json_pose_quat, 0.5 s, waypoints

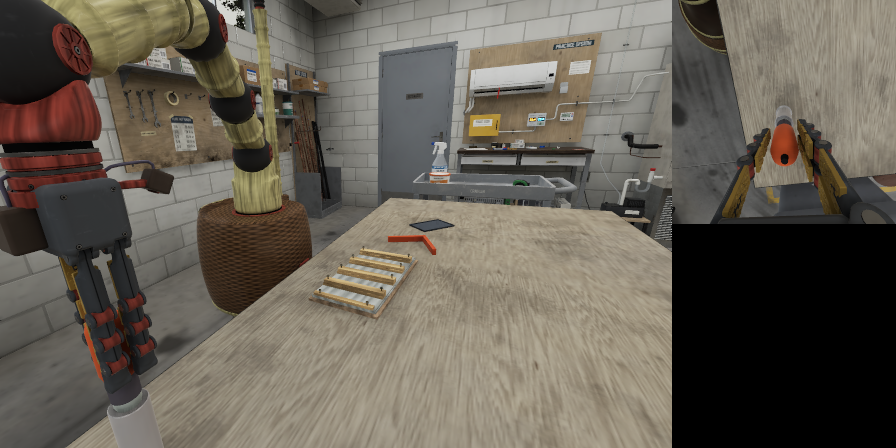R 387 -680 930, 0 0 -100, 100 -8 0, 43. Base. Camera 712 -817 1141, -41 86 -29, 91 42 -3
{"arm": {"position": [0.387, -0.680, 0.930], "rotation": [0.001, 0.734, 0.679, 0.002], "gripper": 0.043}, "base": [0.000, 0.000, 0.000]}

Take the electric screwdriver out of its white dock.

{"arm": {"position": [0.387, -0.681, 0.930], "rotation": [0.000, 0.734, 0.679, 0.002], "gripper": 0.000}}
